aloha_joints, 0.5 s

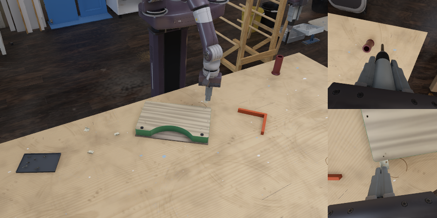R joints -4 55 29 64 0 33 -139, 528 -152 90, 0 0 -100, -60 -80 0, 0. L joints 41 23 19 93 0 45 -41, 374 456 295, 0 -1 -100, 0 100 -1, 32. Torso joints 784. Base. Camera 1428 -832 899, -70 35 -62, 45 89 -1
[0.711, 0.410, 0.323, 1.629, 0.006, 0.782, -0.719, 0.34, -0.077, 0.958, 0.498, 1.113, -0.001, 0.571, -2.417, 0.00, 0.784, 0.000, 0.000, 0.000]

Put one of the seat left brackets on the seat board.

[0.710, 0.408, 0.322, 1.629, 0.004, 0.784, -0.717, 0.24, -0.067, 1.055, 0.480, 1.040, 0.000, 0.564, -2.428, 0.00, 0.784, 0.000, 0.000, 0.000]
